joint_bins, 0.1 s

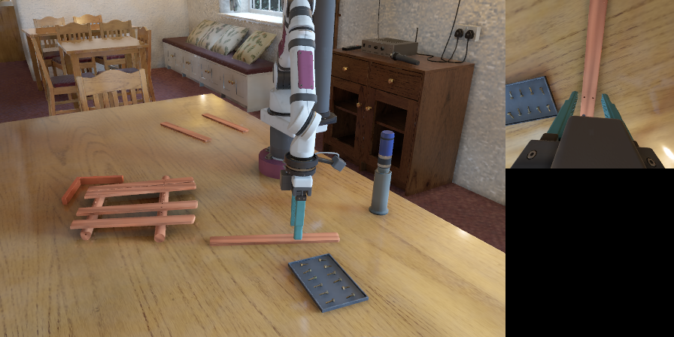R joints -62 41 107 -13 37 82, 191 345 33, 4 -1 -100, -43 -90 0, 46. Camera 664 1038 550, -43 -81 -41, -88 47 -1

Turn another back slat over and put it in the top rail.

135 129 126 132 128 117 145
